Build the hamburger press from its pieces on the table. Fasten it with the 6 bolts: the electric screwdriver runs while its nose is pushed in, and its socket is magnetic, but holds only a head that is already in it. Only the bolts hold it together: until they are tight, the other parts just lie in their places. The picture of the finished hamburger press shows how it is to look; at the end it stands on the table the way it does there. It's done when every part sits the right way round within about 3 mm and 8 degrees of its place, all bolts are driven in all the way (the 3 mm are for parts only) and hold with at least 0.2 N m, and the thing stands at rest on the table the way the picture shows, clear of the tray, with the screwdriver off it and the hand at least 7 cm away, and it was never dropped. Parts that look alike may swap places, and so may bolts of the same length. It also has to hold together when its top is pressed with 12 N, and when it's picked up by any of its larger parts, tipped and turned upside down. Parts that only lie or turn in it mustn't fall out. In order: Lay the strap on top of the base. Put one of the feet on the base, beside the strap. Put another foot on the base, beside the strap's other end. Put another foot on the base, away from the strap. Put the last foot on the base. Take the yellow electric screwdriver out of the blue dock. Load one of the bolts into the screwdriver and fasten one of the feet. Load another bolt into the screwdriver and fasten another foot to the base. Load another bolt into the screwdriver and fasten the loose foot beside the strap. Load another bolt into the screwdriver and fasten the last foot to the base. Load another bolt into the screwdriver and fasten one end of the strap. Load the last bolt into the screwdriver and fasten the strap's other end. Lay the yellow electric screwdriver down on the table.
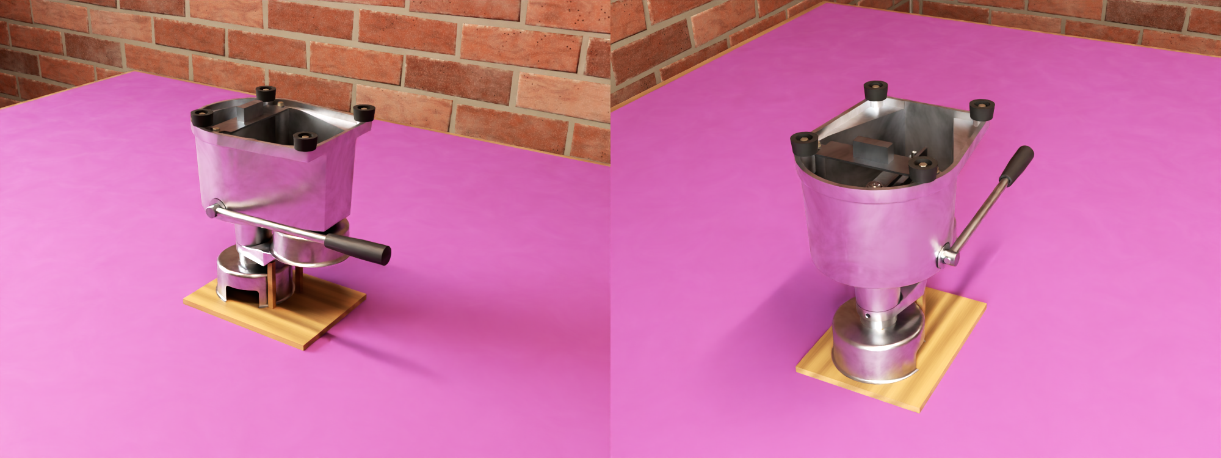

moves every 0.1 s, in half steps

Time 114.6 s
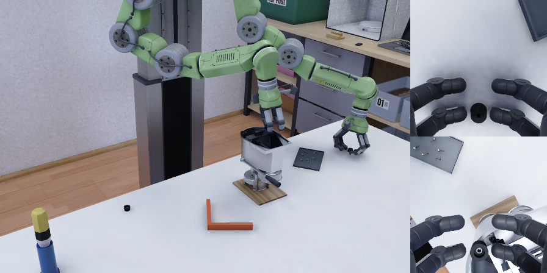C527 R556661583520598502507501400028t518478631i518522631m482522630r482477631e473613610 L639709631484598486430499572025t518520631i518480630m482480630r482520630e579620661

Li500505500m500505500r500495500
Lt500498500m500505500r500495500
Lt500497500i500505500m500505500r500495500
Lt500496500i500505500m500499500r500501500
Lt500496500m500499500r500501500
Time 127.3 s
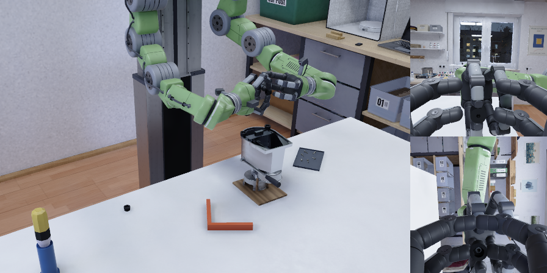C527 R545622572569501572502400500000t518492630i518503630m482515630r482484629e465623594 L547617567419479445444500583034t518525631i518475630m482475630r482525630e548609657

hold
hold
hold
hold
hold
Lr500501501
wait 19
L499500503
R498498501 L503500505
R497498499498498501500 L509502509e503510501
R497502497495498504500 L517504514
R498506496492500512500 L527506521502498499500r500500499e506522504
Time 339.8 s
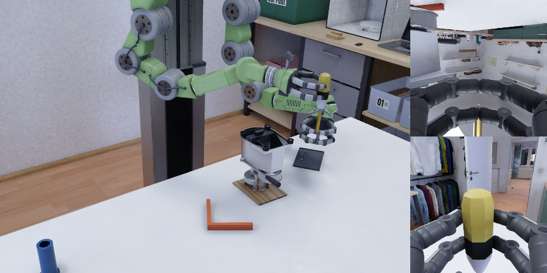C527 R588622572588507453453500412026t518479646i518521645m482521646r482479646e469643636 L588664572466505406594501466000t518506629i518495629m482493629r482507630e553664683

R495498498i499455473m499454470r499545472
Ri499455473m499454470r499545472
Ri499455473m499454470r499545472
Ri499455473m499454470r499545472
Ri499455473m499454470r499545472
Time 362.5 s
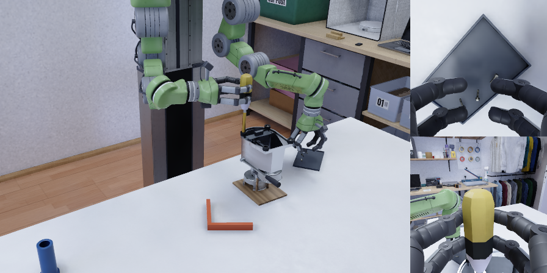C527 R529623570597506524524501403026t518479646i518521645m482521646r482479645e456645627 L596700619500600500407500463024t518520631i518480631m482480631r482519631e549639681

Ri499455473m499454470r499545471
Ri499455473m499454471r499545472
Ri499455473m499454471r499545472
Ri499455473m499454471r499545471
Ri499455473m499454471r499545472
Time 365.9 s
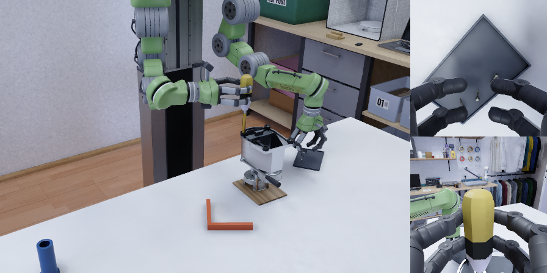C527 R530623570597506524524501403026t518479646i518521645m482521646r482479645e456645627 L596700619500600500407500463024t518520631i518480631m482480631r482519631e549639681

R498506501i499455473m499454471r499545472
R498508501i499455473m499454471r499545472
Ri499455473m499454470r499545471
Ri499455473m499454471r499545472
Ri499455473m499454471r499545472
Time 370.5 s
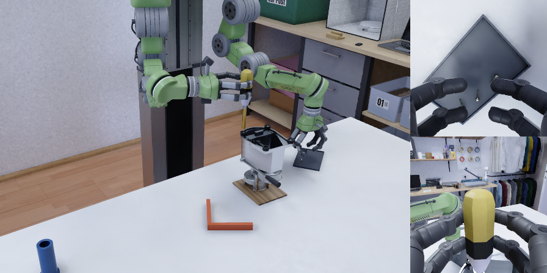C527 R530619570597507524524501403026t519480645i518522646m482522646r482479645e456644626 L596700619500600500407500463024t518520631i518480631m482480631r482519631e549639681

R499486503i499454470m499452468
R499486503m499452468
R498486501i499454471r499544473
R498488501i499454471m499453468r499544473
R499490503i499454471m499453468
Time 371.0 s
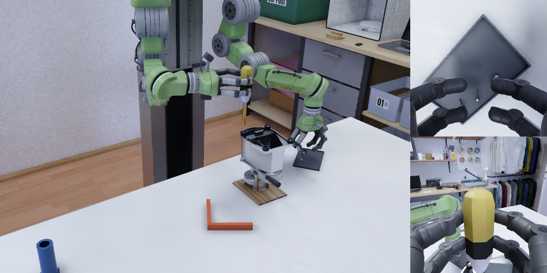C527 R529616570597507524524501403026t519479645i518522646m482521646r482479645e457643625 L596700619500600500407500463024t518520631i518480631m482480631r482519631e549639681

Ri499454471m499453468
Ri499454471m499453469
Ri499454471m499453469
Ri499454471m499453469
Ri499454471m499453469
Ri499454471m499453469r499544474
Ri499454471m499453469r499544474
Ri499454471m499453469r499544474
Ri499454471r499544473
Ri499454471r499544473
Ri499454471m499453469
Ri499454471
Ri499454471
Ri499454471
Ri499454471
Ri499454471
Ri499454471
Ri499454471
Ri499454471
Ri499454471
Ri499454471r499544474
Ri499454471r499544474
Ri499454471
Ri499454471
Ri499454471
Ri499454471
Ri499454471
Ri499454471
Ri499454471
hold
hold
Rr499544474
Rr499544474
Rr499544474
Rr499544474
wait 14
Rm499453468
hold
hold
hold
hold
hold
hold
hold
hold
hold
Lt500494500i500505500m500505500r500495500
hold
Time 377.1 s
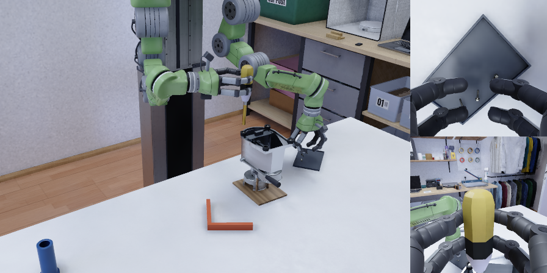C527 R530616570597507524524501403026t519479645i518521646m482521646r482479645e457643625 L596700619500600500407500463020t518517631i518482631m482482631r482518631e549639681

Rt500531485 Li500506500m500505500r500495500
Ri500454470 Lt500500499i500502499m500502499r500498499
Lt500498498i500505497m500505497r500495497
Lt500496497i500508495m500508495r500492495
Rt500532484i500455471m500454469 Lt500494497i500509495m500510495r500490495
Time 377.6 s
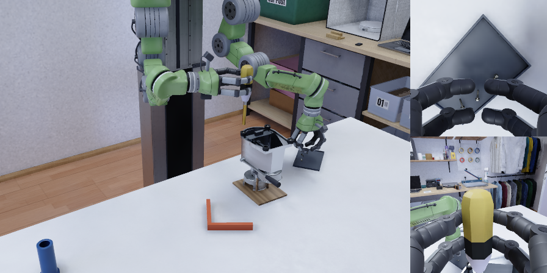C527 R530616570597507524524501403026t519478646i518521645m482521645r482478646e457643625 L596700619500600500407500463006t518512629i518490628m482490628r482510628e549639681

Ri500455472r500545473 Lt500495498i500508497
L499502503498502501500t500502503i500496504m500495504r500505504
L499512503495504498500
L499524503490506498500i500493504m500494504
L499532503488506497500
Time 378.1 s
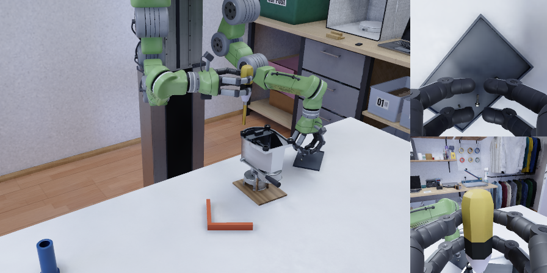C527 R530616570597507524524501403026t519478646i518521645m482521645r482478646e457643625 L596703619501600496406499466009t518513631i518488630m482487630r482512631e548641682

L500534504489506496500
L500526504494504496500
L499516503
L498512501
L498508501
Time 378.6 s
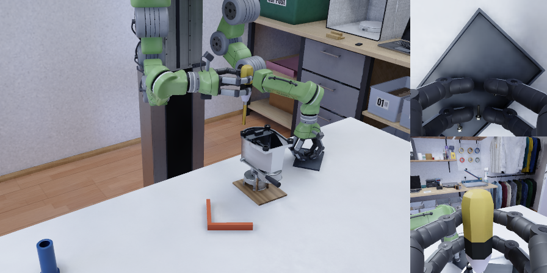C527 R530616570597507524524501403026t519478646i518521645m482521645r482478646e457643625 L596709619502600492405500468010t518513631i518487631m482487631r482513630e546644685

hold
Rm500454470
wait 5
L499504503r500502502
Rr500545472
hold
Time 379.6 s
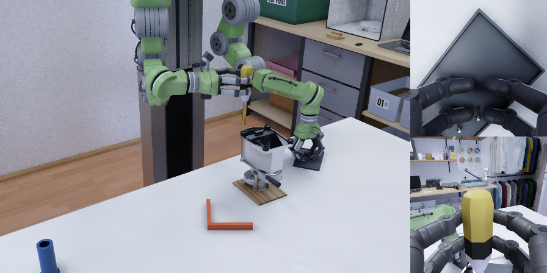C527 R529616570597507524524501403026t519479646i518521645m482521645r482478646e457643625 L596709619502600492405500468010t518513631i518487631m482487631r482512630e547644685

hold
hold
hold
Lr500503502
Lt500499500i500501500m500501500r500500501
Lt500497498i500504498m500504498r500497499
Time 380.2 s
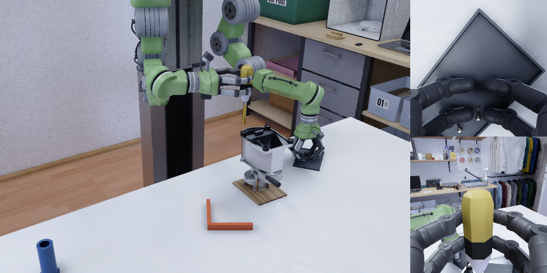C527 R529616570597507524524501403026t519479646i518521645m482521645r482478646e457643625 L596709619502600492405499468009t518512631i518487631m482487631r482512630e547644685

Lt500497498i500505498
Lt500497498m500504498r500496499
R499498503
hold
Rt500533483 Lt500499500i500501500m500502500r500499500
Lr500499500
Lt500499500i500501500
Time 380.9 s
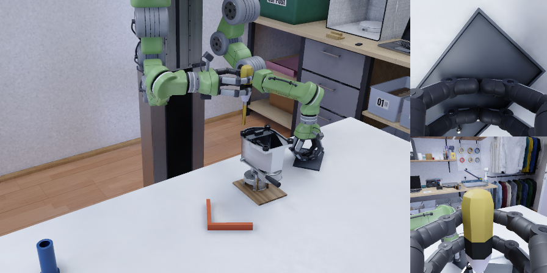C527 R529616570597507524524501403026t519479646i518521645m482521645r482478646e457643625 L596709619502600492405500468000t518509629i518492629m482493629r482508628e547644685

Lt500499500i500502500m500501500r500498500
Lt500498500m500501500
hold
Lr500498500
Li500502499m500502499
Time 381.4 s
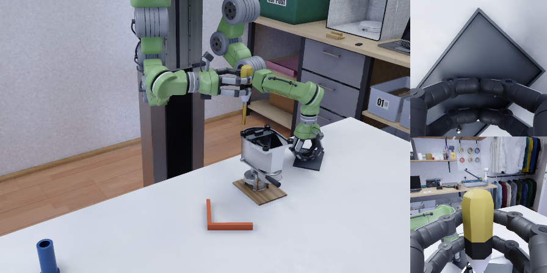C527 R529616570597507524524501403026t519479646i518521645m482521645r482478646e457643625 L596709619502600492405499468000t518507629i518493629m482493629r482508629e547644685

Ri500456473 Lt500499500r500497500
hold
hold
hold
Lt500498499m500503499
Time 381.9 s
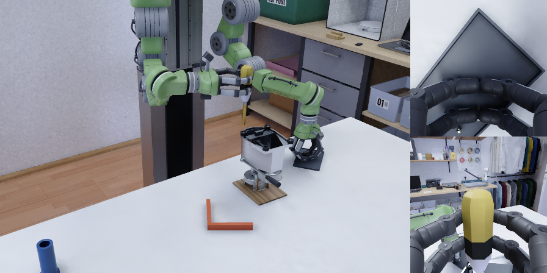C527 R529616570597507524524501403026t519479646i518521645m482521645r482478646e457643625 L596709619502600492405499468000t518507630i518494629m482493629r482507629e547644685

hold
hold
Lt500499500i500502499
L499500503t500498499i500503498m500504498r500496498
L499496503t500496498i500507497m500507497r500493497
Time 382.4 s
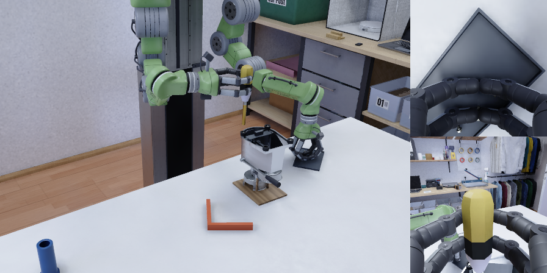C527 R529616570597507524524501403026t519479646i518521645m482521645r482478646e457643625 L596709619502600492405499468000t518506629i518494629m482493629r482507629e547644685

L499490503t500495497i500508495m500508495r500491495
L501484502i500508496
L499480503m500509495
L499480503
L498482501
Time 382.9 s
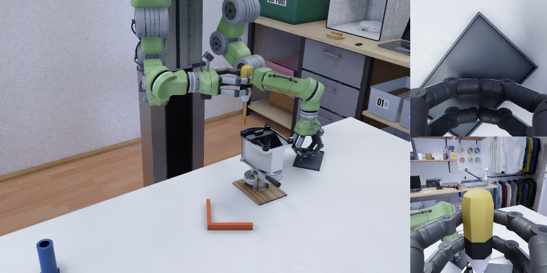C527 R529616570597507524524501403026t519479646i518521645m482521645r482478646e457643625 L596705619503600492405500468000t518506629i518495629m482493630r482507630e546643685

Rm500454471 L500488500
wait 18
Rr500546471
hold
hold
hold
R501496502 L498498501497502499500
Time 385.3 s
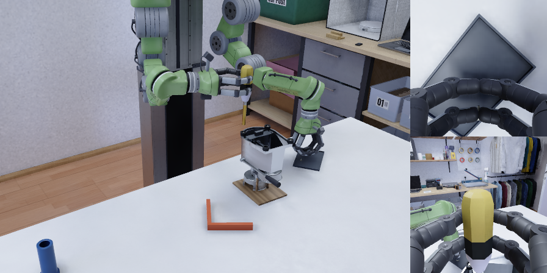C527 R530616570597507524524501403026t519479646i518521645m482521646r482478646e457643625 L596704619502600492405500468000t518506629i518495629m482493630r482507630e546642685

R511492499 L501496497497508497500
R522486496 L503492492496514495500
R541480492500502500500 L505490482493526490500
R557476489500504500500 L507486472491538485500e496518500
R574476488501508502500i500456474e524488480 L510482465488546479500
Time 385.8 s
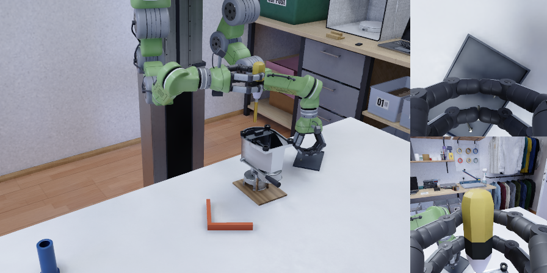C527 R540612567597507523523501403026t519479646i518521645m482521646r482478646e459642621 L597702614509598485401507490000t518506629i518495629m482493630r482507630e546644685

R587478488501514502500 L513478461487552477500
R592484495501520502500 L513474461485556476500
R594496503499524503500 L511476462486556474500
R595500509499530503500 L511474462486554474500
R597502515498536501500 L510472460486554474500
